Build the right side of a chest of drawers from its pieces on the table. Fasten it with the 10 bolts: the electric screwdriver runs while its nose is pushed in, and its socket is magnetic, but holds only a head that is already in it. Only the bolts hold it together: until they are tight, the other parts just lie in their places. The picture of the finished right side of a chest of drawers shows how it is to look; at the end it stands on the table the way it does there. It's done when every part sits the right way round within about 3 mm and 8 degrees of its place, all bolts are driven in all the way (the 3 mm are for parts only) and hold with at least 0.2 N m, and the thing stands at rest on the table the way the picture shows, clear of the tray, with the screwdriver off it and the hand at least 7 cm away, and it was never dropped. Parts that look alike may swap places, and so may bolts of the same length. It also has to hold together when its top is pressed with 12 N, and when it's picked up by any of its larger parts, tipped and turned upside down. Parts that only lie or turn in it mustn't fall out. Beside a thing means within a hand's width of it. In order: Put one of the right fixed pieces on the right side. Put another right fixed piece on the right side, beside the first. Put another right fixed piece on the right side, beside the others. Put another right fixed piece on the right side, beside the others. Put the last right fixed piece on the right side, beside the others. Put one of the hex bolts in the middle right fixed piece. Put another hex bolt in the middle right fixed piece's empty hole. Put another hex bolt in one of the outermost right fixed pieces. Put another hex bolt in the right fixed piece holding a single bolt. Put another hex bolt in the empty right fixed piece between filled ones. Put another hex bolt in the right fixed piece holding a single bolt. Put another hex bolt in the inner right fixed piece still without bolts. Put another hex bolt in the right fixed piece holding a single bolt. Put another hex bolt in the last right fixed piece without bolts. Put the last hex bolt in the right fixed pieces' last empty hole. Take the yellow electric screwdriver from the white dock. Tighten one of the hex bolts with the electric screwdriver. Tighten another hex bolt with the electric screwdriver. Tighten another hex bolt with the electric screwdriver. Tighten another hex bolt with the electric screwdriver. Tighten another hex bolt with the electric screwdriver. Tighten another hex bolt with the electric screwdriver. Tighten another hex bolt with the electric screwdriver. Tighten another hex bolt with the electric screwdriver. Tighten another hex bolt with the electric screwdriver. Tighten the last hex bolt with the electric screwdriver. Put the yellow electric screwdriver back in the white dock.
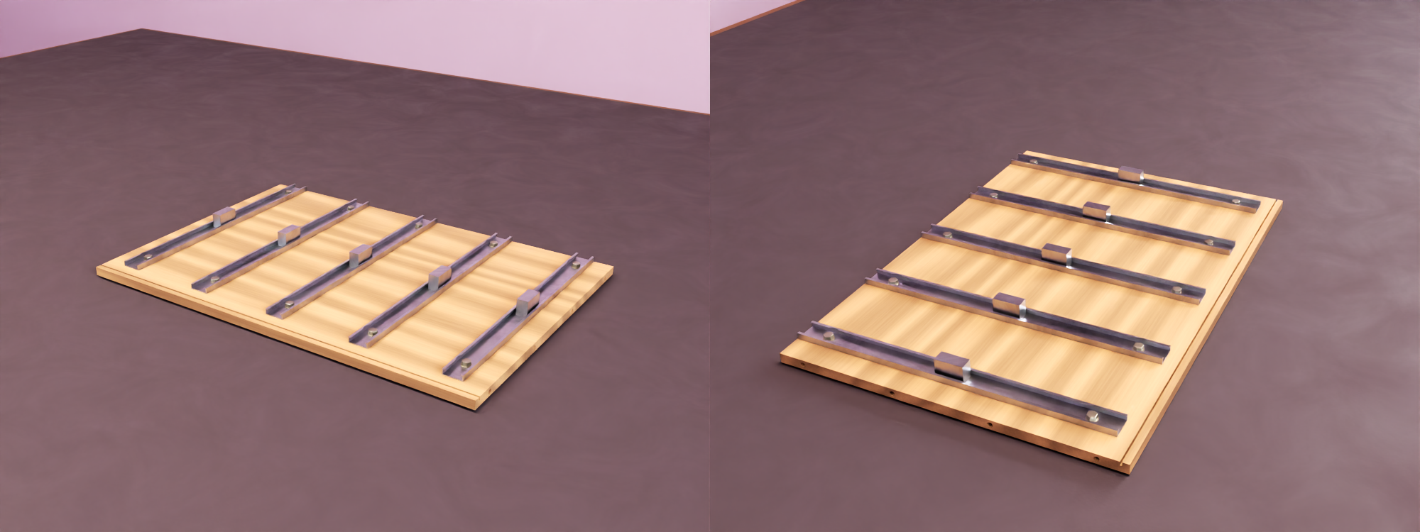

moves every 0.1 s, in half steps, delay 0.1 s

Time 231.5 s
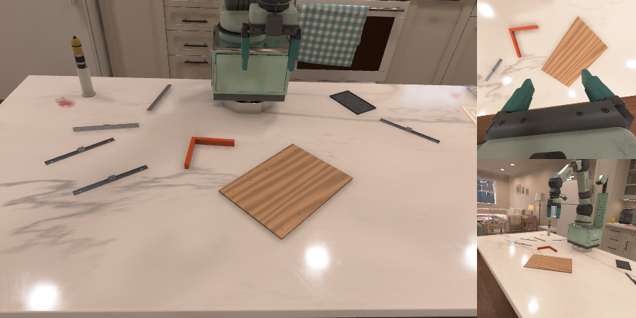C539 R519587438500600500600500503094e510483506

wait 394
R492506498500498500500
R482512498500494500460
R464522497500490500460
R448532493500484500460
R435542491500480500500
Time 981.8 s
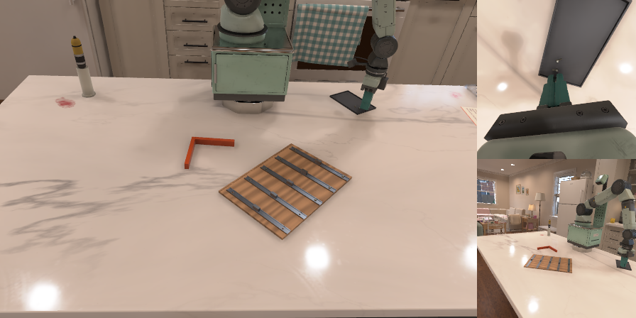C539 R619659526500600500551500586004e587526529

R473468445500470500500
R461472433500462500500
R453478421500456500500
R448482414500452500500
R446484413500450500500
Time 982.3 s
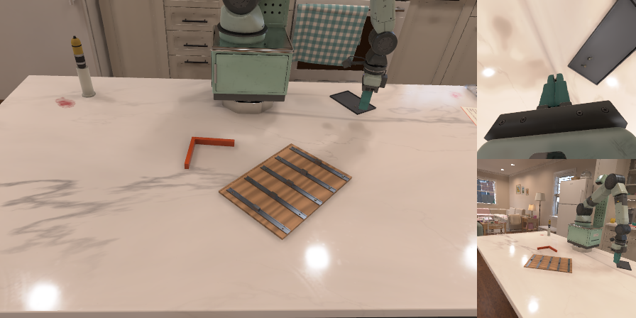C539 R611652510501600500523500597004e579518515

R448488414500450500500
R447492409500450502500
R449492410500450502500
R450492414500450500500
R449492412500450500500
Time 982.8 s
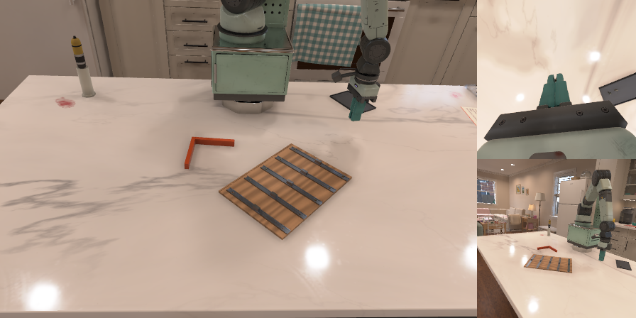C539 R596649486500600500476500597004e566515494

R445492409500450500500
R445494409500450500500
R446496413500450500500
R446498413500450500500
R448500418500450500500
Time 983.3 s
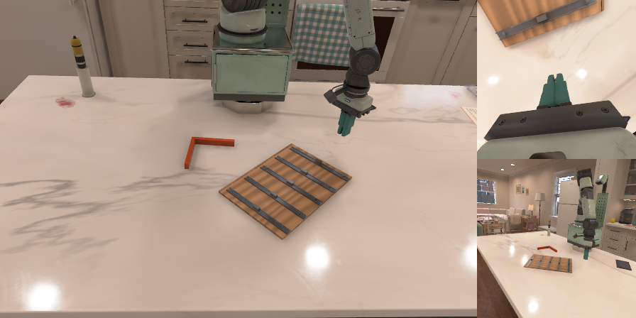C539 R581647462500600500434500575004e546516474

R446500415498450500500
R448500416498450500500
R449504412500450500500
R451508412500450500500
R451512412500450500500
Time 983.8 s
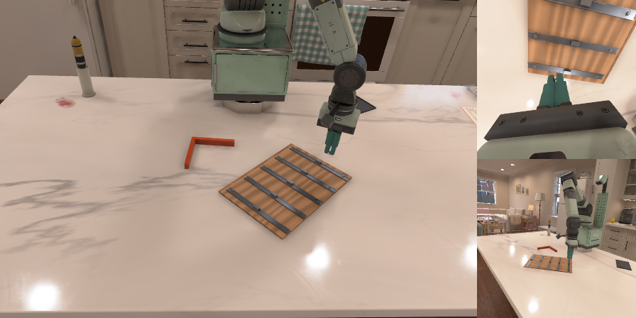C539 R567647439500600500407500536004e524522461

R452512408500450500500
R452510408500450500500
R451512412498448500500
R450514416498450500500
R451516422500454500500
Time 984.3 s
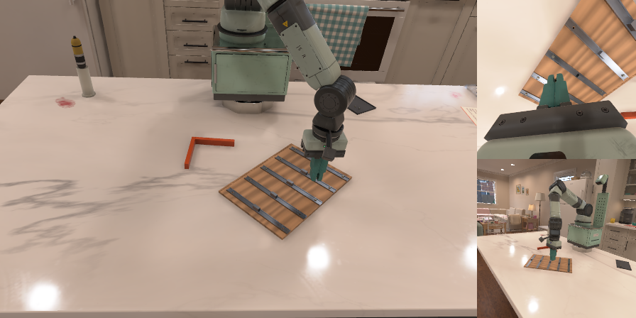C539 R553650415500600500401500490004e507536452

R455518433500462500500
R471518453498472500500
R484518470498482500500
R493516484500490500500
R499510494
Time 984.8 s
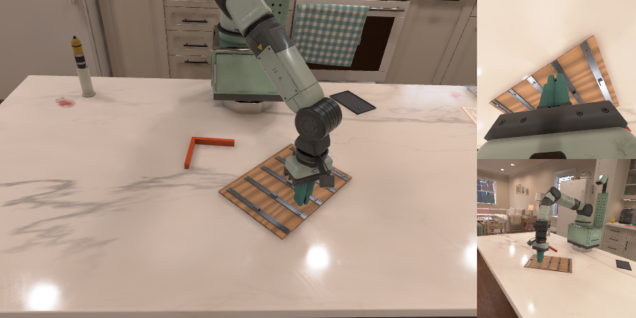C539 R543655399500600500409500459004e499548449

hold
hold
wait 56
R500502498
R499504496
R499506496
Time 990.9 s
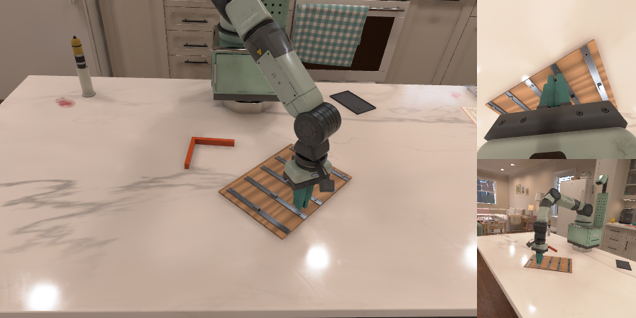C539 R543656399500600500409500458004e500550448

R501508494
R503508495
R501508494
R501508494
R501506496
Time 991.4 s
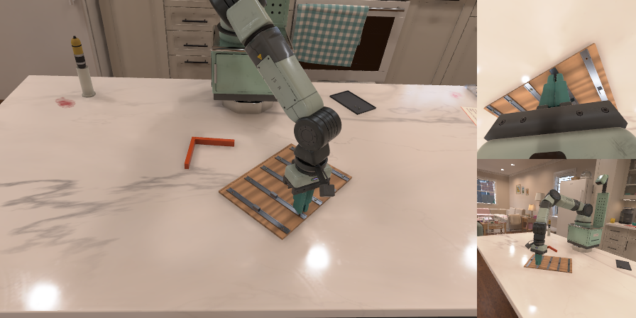C539 R543658397500600500409500458004e500552448

R500504498
R498504500
hold
R500504500
R500500500
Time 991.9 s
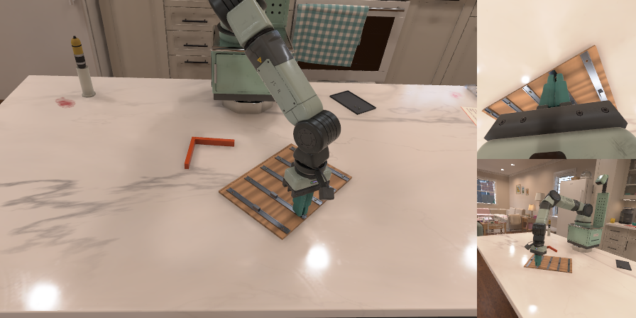C539 R543660397500600500409500458004e501553447

hold
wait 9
R500498500
hold
R502498500
R502500500
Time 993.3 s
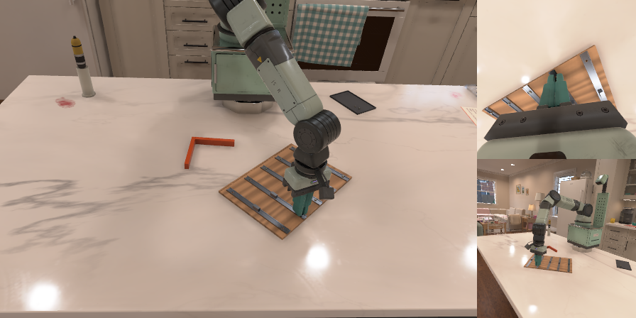C539 R543659397500600500409500458004e501553447

R502502500
hold
R500504500
hold
hold
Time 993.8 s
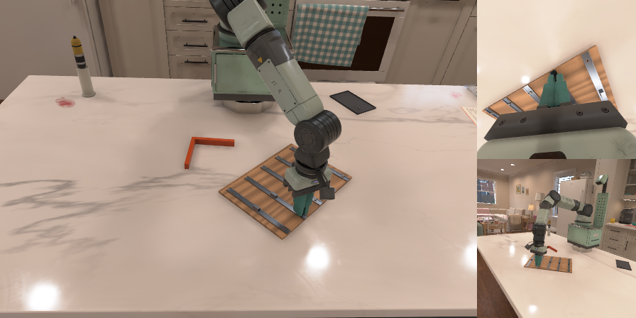C539 R543660397500600500409500458004e501553447

R500502500
R498502500
R498502500
R498502500
R500504500
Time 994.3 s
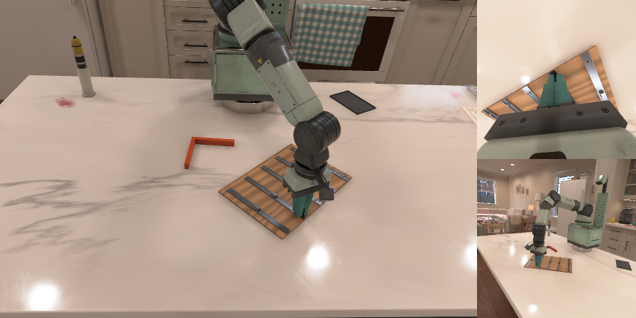C539 R543660397500600500409500458004e501554447

hold
R500504498
R500500500
hold
hold
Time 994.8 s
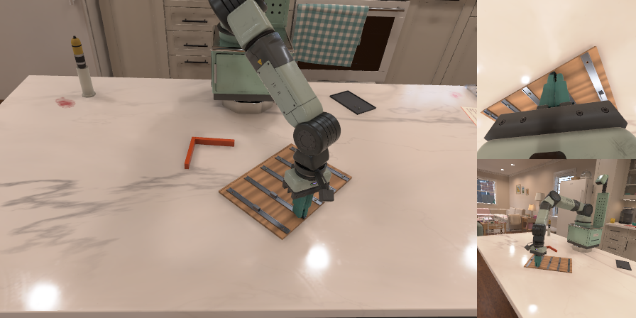C539 R543660396500600500409500458004e501554447

hold
hold
hold
hold
hold
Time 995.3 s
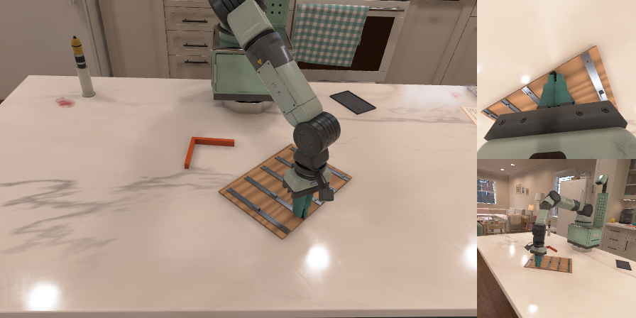C539 R543661397500600500409500458004e501554447

hold
hold
hold
R502502500
hold
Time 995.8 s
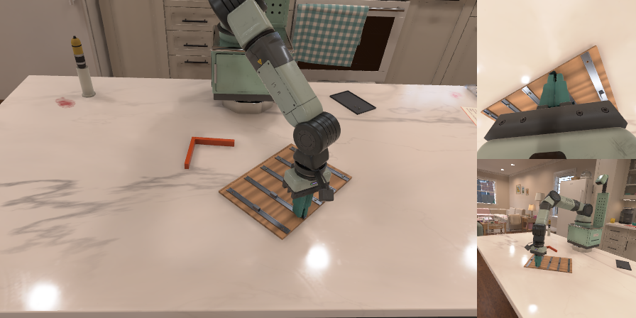C539 R543661397500600500409500458004e501554447

hold
hold
hold
hold
hold
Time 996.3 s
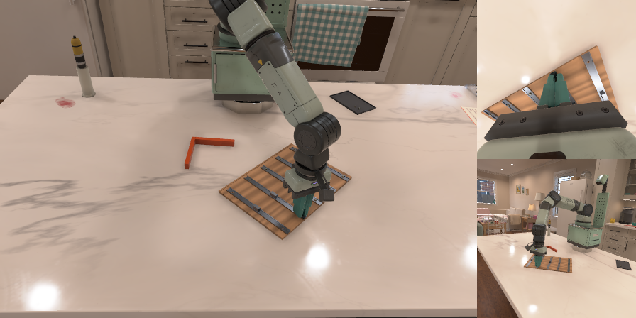C539 R543661397500600500409500458004e501554447

hold
hold
R498500500500502500500
R498502500500508500500
R498504500500524500500
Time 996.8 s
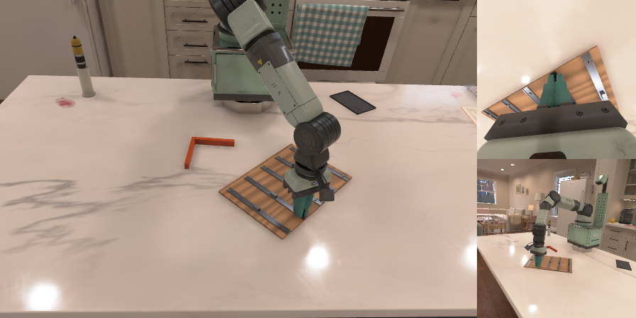C539 R543661397500600500409500458004e501554447

R498504500500552500500
R498504500500578502500
R498502502500594502500
R500502502500604502500
R498504502500604500500
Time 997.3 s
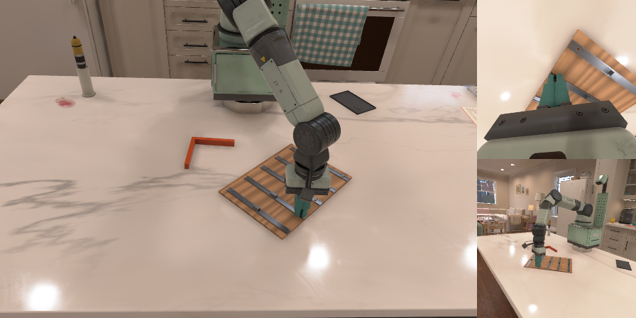C539 R543661397501600500401501512004e504551448

R498504502502606500500
R498504502502606500500
R498504502502606502500
R498504502502604502500
R498504502500608502500
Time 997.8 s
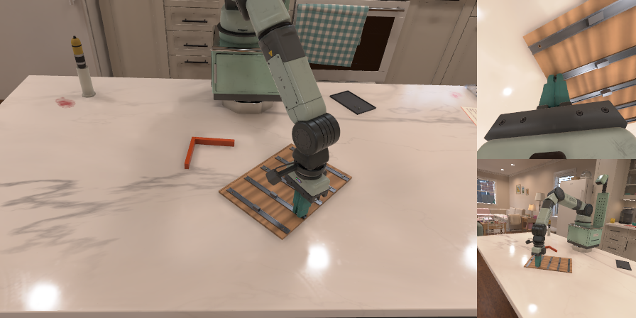C539 R544661397501600500454501589004e511548449

R498504502500606502500
R498504502502606502500
R498504502502608500500
R496504501500604500500
R496502501502604502500
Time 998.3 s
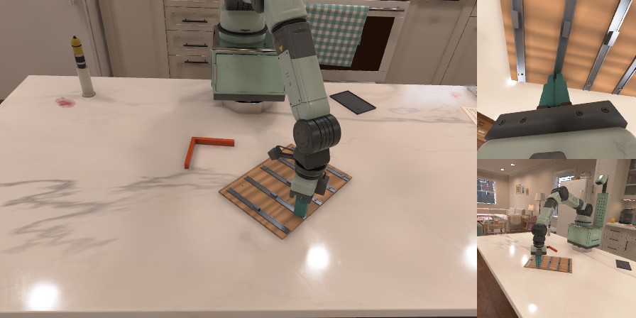C539 R544661396501600499550500587004e520545450

R497502504502604502500
R497502504502606502500
R499504504502606500500
R499504504500604500500
R499504504500606500500
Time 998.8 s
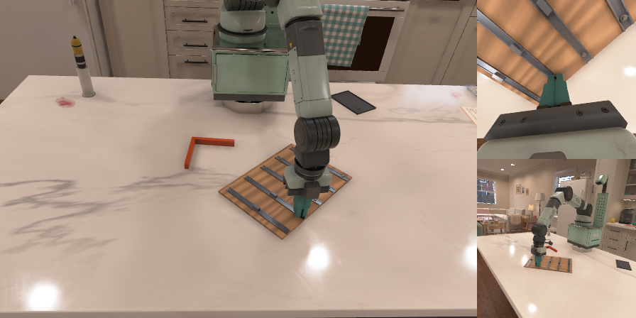C539 R543661396501600499600499506004e528544452

R499504504502606500500
R499504504502606500500
R499504504502606500500
R500504502502608500500
R500504502502606500500
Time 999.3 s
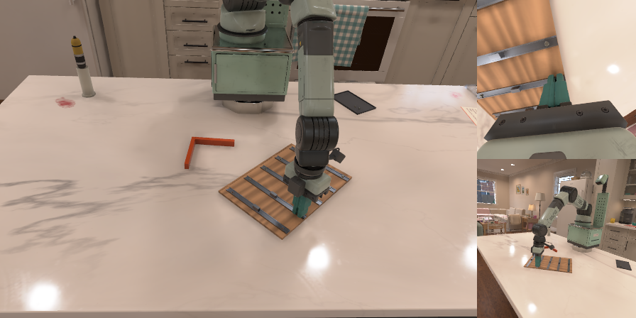C539 R543661397500600499560499420004e537544455

R500502502502606500500
R500502502500606500500
R500504502500606502500
R500504502502606502500
R500504502502606500500
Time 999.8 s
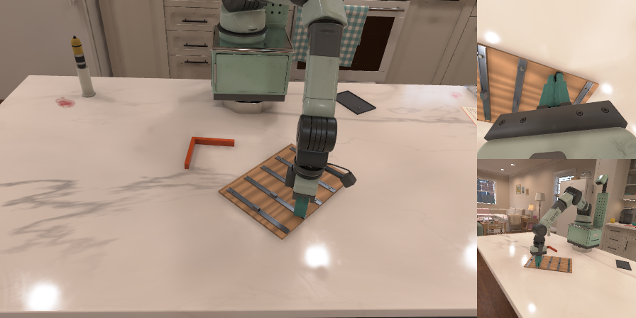C539 R543661397500600499466499406004e545547457

R500504502500606500500
R500504502500604502500
R500504502502604502500
R500502500502592500500
R498502500500552500500
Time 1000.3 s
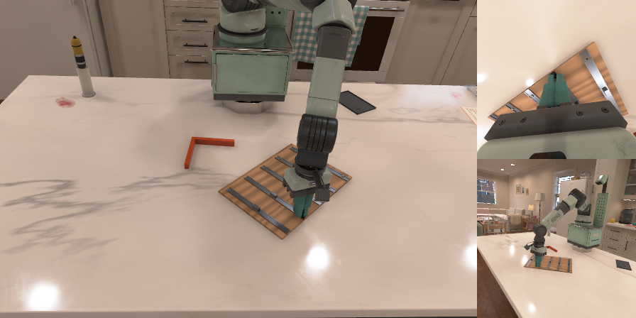C539 R543661397500600500403500476004e552551460

R498502500500518500500
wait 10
R500502500
R500500500
R500498500
R498496500
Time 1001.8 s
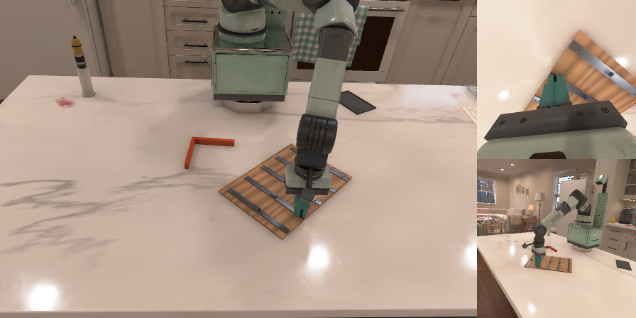C539 R543661397500600500400500500004e553552461

hold
R500496502
hold
hold
hold
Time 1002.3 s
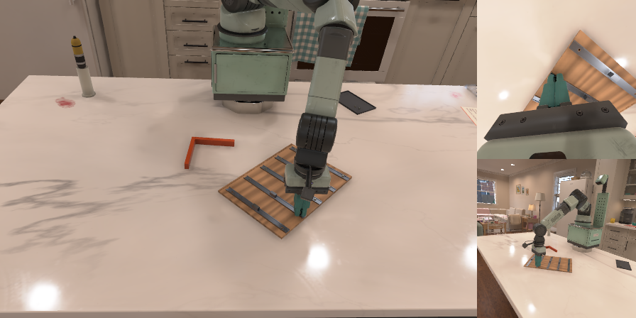C539 R543660397500600500400500500004e553552461

hold
hold
hold
hold
hold
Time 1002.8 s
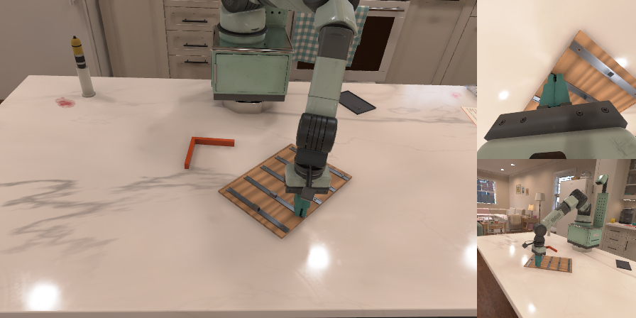C539 R543660397500600500400500500004e553552461

hold
hold
hold
hold
R500498500500500500508
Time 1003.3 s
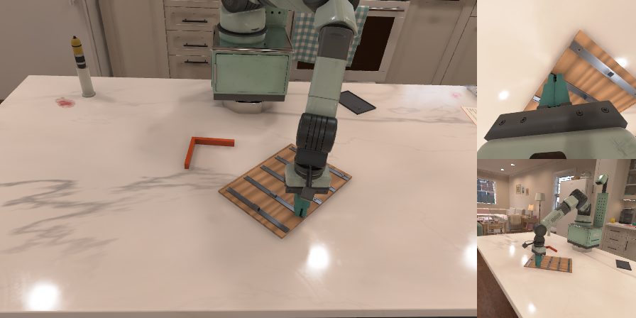C539 R543660397500600500400500500004e553552461

R498500500
hold
R500502500
R502500498500500502514
R502500500500500500507
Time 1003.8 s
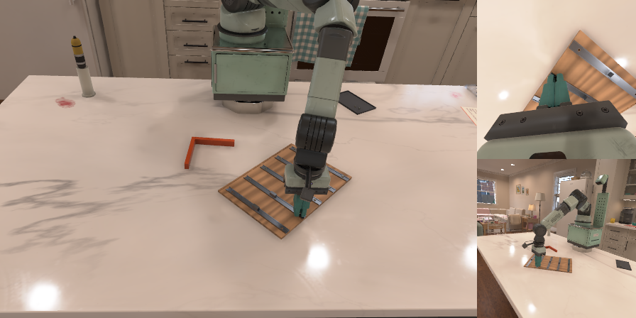C539 R543661397500600500400500500012e553552461

R500500500500500500497
hold
hold
R500500500500500500497
hold
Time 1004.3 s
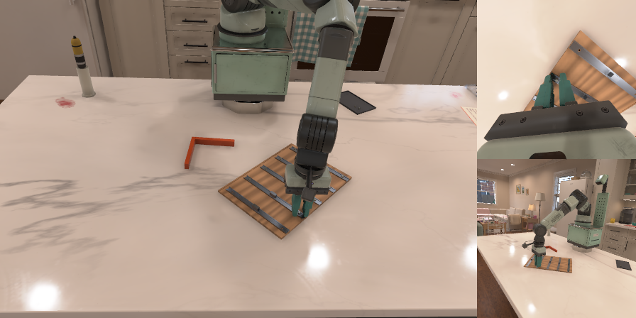C539 R543661397500600499400500500016e553552461

hold
hold
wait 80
R500494500
R502488502502496500500
R506480509504488499500
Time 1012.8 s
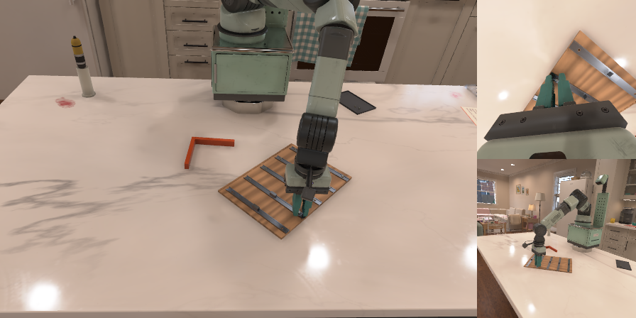C539 R543660397500600500400500499012e553552461

R509474518507478497500
R513472527509464496500
R517474538512450492500
R521476547515440489500
R520480551515434487500
